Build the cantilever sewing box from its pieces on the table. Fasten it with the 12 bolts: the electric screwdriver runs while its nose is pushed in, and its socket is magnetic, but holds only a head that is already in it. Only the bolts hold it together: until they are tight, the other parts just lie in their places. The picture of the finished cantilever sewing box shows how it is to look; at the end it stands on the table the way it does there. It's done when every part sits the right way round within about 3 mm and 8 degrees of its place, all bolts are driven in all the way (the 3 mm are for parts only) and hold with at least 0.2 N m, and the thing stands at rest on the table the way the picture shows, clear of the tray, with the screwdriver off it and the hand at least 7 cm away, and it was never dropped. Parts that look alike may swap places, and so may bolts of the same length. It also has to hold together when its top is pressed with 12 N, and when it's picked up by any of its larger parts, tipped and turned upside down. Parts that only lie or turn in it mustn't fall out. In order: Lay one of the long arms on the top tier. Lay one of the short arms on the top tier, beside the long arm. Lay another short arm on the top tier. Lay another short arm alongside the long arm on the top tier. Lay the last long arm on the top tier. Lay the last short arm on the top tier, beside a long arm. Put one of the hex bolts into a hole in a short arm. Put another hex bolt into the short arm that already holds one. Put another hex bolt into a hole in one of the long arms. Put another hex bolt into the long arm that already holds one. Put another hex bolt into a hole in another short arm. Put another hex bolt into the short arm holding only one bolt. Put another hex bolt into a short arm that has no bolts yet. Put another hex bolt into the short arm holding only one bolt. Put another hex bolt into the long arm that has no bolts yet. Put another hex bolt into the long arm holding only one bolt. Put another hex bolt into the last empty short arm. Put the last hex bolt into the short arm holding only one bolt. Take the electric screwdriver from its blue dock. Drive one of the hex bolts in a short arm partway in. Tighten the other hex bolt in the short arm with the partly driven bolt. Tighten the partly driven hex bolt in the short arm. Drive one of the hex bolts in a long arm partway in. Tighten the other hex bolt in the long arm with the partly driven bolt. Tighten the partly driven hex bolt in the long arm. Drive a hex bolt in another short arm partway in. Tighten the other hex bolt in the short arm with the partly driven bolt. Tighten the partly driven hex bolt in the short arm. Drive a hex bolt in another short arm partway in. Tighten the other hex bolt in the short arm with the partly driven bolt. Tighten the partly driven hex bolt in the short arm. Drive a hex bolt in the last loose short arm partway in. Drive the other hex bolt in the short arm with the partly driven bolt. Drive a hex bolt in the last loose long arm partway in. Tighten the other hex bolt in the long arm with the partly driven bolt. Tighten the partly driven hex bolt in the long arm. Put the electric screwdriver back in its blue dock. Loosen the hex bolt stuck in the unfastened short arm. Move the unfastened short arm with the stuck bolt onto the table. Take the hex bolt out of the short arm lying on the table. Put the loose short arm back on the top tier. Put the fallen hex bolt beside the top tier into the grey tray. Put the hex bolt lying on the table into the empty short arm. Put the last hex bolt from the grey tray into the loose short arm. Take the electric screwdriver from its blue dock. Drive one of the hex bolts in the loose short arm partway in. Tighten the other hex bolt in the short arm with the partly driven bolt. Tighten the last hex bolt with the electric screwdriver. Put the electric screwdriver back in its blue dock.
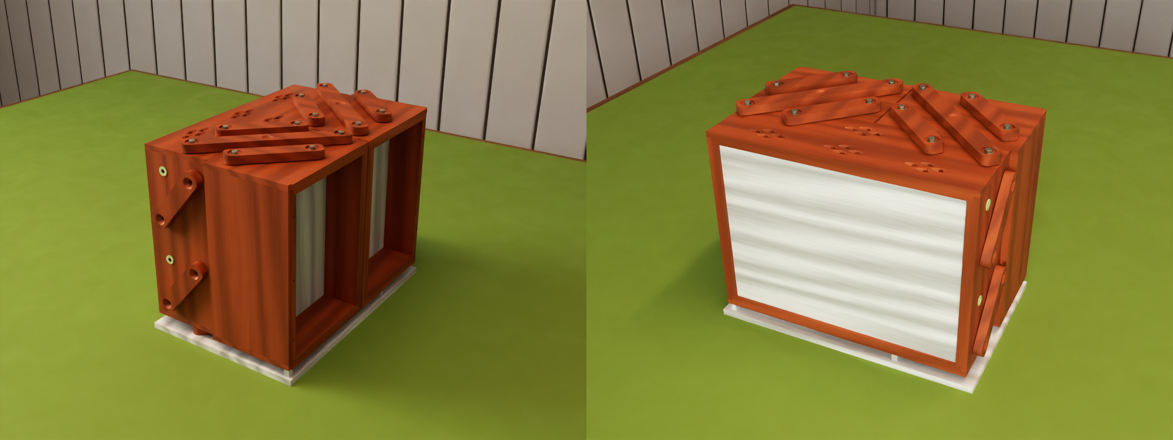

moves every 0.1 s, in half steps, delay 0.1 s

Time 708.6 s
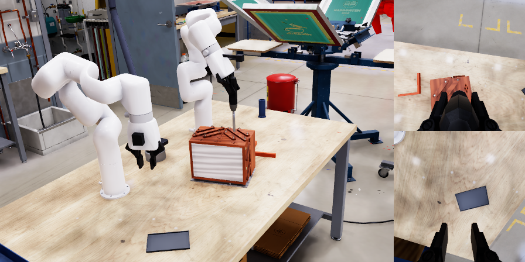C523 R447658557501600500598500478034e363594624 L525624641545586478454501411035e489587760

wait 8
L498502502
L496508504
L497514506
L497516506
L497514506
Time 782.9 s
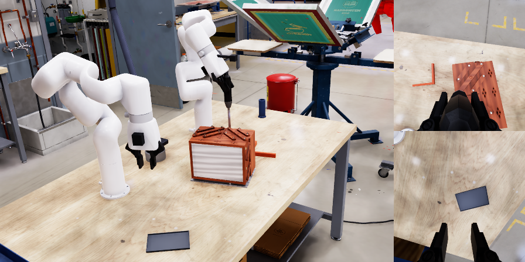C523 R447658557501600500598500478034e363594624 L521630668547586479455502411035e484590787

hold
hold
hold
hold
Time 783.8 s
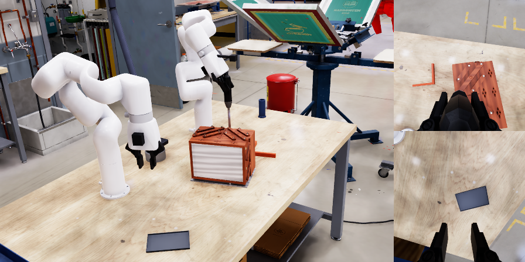C523 R447658557501600500598500478034e363594624 L521630668547586478455502411035e484590787

hold
hold
hold
hold
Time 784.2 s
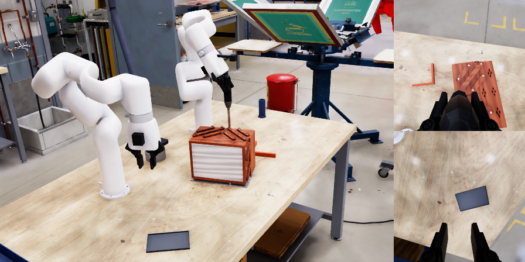C523 R447658557501600500598500478034e363594624 L521630668547586478455502411035e484591788

hold
hold
hold
L500502498
hold
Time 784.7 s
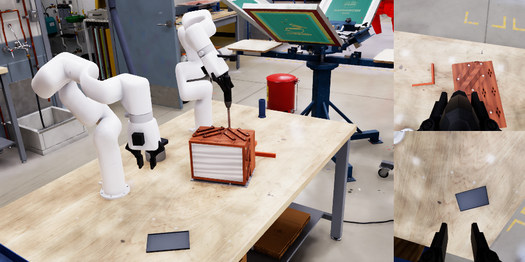C523 R447658557501600500598500478034e363594624 L521630668547586478455502411035e484591788

L502498500
L504492502
L504484500
L502476500
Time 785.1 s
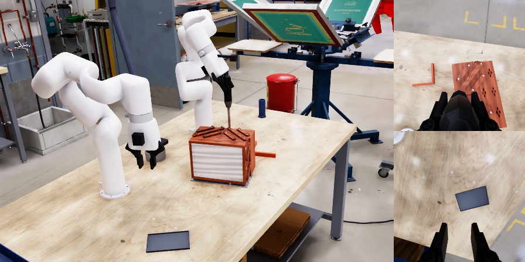C523 R447658557501600500598500478034e363594624 L522630668546586478455502411035e484590787

L500470498
L502474498
L502478496
hold
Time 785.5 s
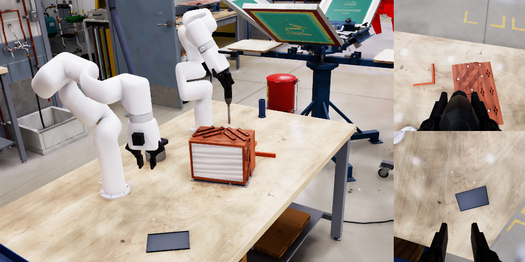C523 R447658557501600500598500478034e363594624 L522625668545586478455501411035e484590787

hold
hold
hold
hold
hold
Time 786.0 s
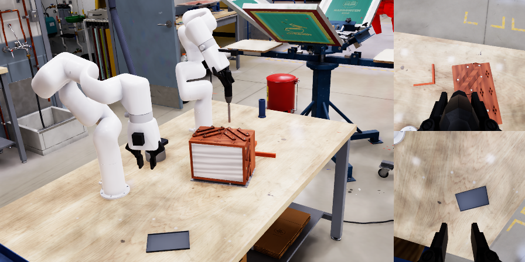C523 R447658557501600500598500478034e363594624 L522624668545586478455501411035e484590786

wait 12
L500500500
L498506502
L498512504
L498516504
L500514504
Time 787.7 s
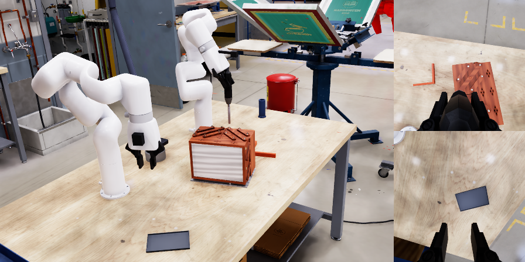C523 R447658557501600500598500478034e363594624 L522626668545586478455501411035e484590787

L500514504
L500510502
L498508500
L500506500
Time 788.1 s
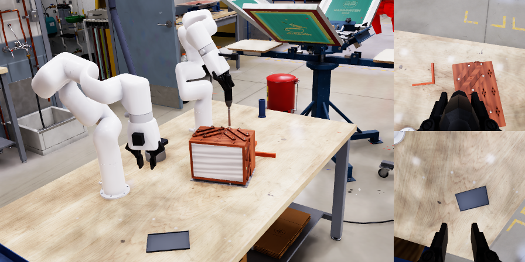C523 R447658557501600500598500478034e363594624 L522629668545586478455501411035e484591788

L500504500
L500504500
L500506500
hold
